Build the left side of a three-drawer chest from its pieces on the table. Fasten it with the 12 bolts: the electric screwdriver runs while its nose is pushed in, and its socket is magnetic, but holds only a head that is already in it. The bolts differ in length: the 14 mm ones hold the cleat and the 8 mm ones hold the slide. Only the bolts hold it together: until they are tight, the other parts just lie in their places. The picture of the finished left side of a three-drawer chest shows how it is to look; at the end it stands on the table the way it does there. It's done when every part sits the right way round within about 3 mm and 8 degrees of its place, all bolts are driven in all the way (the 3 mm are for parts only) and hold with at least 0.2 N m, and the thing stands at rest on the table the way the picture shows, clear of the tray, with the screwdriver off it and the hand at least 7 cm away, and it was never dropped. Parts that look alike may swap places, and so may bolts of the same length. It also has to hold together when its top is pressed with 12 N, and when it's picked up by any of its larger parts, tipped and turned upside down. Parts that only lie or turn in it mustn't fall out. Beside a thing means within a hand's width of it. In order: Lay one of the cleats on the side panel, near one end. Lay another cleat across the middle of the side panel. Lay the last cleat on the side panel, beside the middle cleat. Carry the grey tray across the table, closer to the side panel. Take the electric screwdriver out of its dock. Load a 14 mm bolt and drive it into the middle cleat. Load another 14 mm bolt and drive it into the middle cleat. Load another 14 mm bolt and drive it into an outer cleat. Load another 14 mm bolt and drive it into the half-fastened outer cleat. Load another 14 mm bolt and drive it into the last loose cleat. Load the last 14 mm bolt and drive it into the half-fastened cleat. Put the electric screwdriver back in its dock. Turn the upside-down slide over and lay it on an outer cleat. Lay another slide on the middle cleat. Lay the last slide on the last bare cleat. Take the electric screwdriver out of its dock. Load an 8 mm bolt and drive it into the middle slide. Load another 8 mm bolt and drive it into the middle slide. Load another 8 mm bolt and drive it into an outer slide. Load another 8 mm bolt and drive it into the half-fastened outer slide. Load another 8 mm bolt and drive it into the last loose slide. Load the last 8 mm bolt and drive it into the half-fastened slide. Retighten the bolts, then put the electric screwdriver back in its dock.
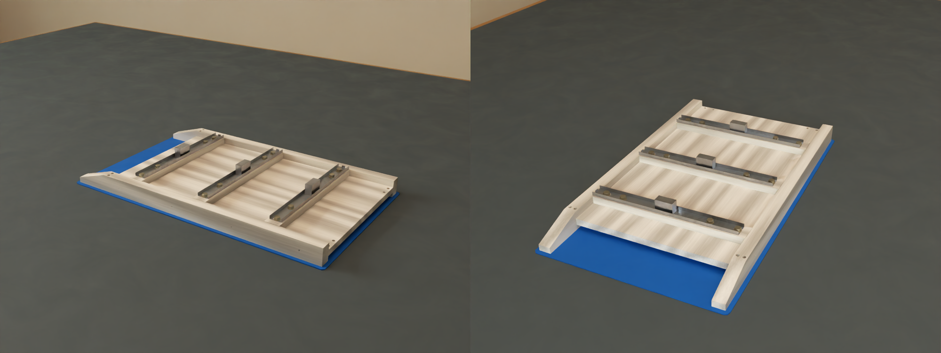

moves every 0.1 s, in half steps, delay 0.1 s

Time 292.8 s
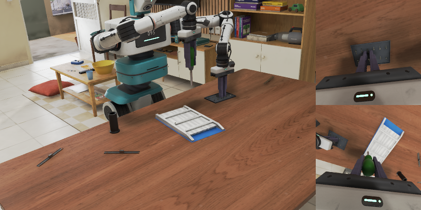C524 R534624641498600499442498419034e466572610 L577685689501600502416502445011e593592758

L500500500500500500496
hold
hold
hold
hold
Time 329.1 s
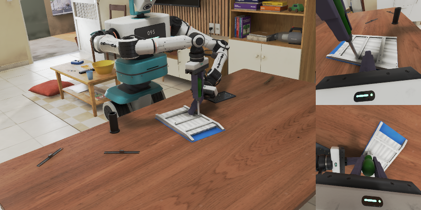C524 R540657623498600498442498419034e466589606 L528680630447547429420501560000e584631747

hold
hold
hold
hold
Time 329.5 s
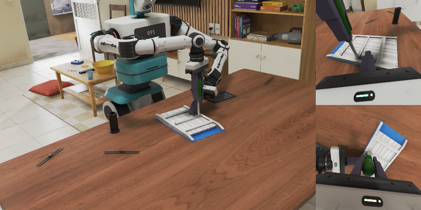C524 R540657623498600498442498419034e466589606 L528680630447547429420501560000e584631747

hold
hold
hold
hold
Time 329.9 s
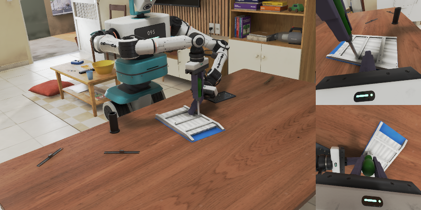C524 R540657623498600498442498419034e466589606 L528680630447547429420501560000e584631747

R497508500
hold
R499508502
hold
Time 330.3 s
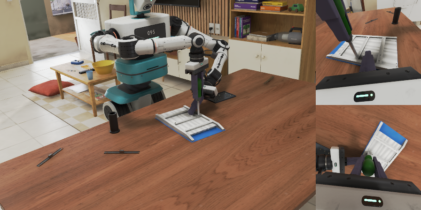C524 R539657623499600499442498419034e465589606 L528680630447547429420501560000e584631747

R499510502
hold
hold
hold
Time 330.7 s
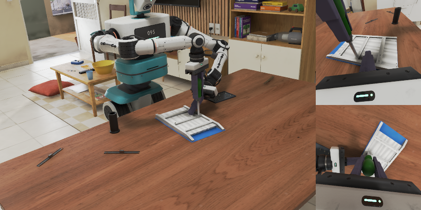C524 R539657623498600498442498419034e465589606 L528680630447547429420501560000e584631747

hold
hold
hold
hold
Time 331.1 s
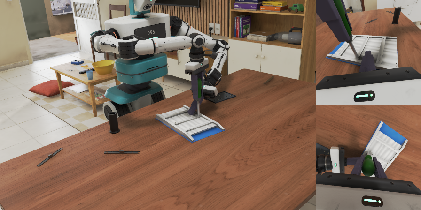C524 R539657623498600498442498419034e465590606 L528680630447547429420501560000e584631747

hold
R500508500
hold
R499510502
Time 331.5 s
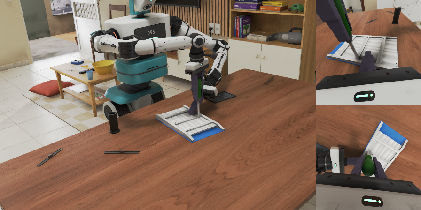C524 R540657623498600499442498419034e465590606 L528680630447547429420501560000e584631747

hold
hold
R500508500
hold
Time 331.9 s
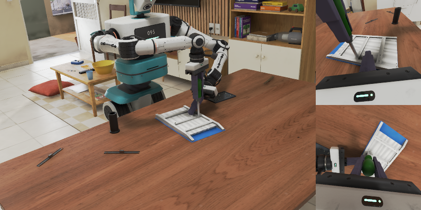C524 R540657623498600498442498419034e465590606 L528680630447547429420501560000e584631747

hold
hold
hold
hold
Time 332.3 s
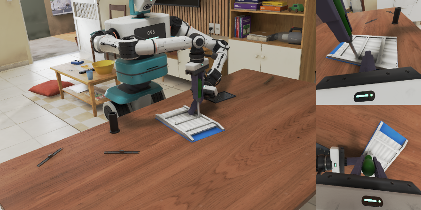C524 R540657623498600499442498419034e466590606 L528680630447547429420501560000e584631747

hold
hold
hold
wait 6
R499504502
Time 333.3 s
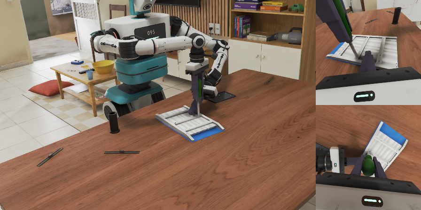C524 R540657623498600499442498419034e466590606 L528680630447547429420501560000e584631747

R499498502
R499496502
hold
hold
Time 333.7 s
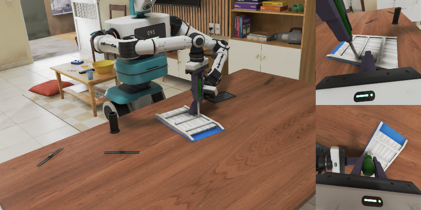C524 R540657623498600499442498419034e465589606 L528680630447547429420501560000e584631747

L500506503
hold
L502508501
hold
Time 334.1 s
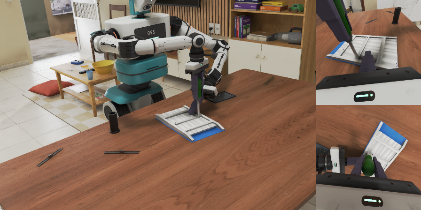C524 R540657623498600499442498419034e465589606 L528680630447547429420501560000e584631747

hold
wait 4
L500508503
R500498500
R500492500
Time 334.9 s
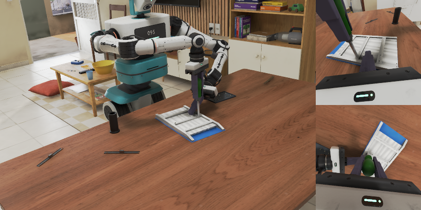C524 R539657623498600499442498419034e465589606 L528680630447547429420501560000e584631747

R500486500
R500482500
R501482498e499484502
R501484498
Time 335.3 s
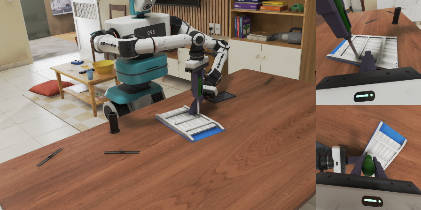C524 R539654623498600499442498419034e465589606 L528680630447547429420501560000e584631747

R500486500 L500506503
L500494503
L500486503
L502486501
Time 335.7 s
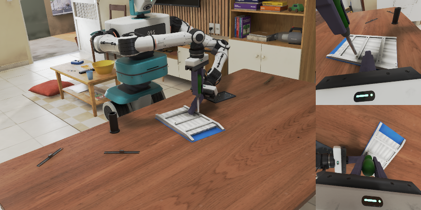C524 R539652623498600499442498419034e465586606 L528679630448547429420501560000e585631747

hold
hold
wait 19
R500496500 L500498500
R500490500 L499490502
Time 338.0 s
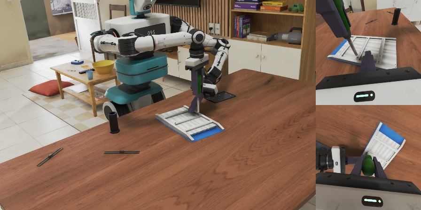C524 R539652623498600499442498419034e465586606 L528678630448547429420501560000e585630747

R499480502 L502484504499500494500
R498464506 L515482513497504482500
R496448515 L531484525494510469500
R493438531 L541492539493516458500
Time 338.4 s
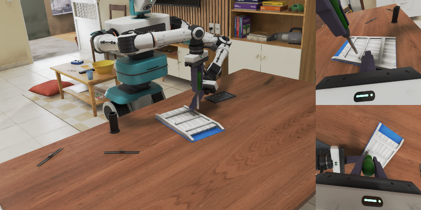C524 R539647624498600499441498419034e465584606 L531674632451551430422510562000e587626748

R487434544 L546500548493520452514
R485430553 L549502551494524448506
R484432554 L550502549496526448507
R486442545 L551500548498528449500
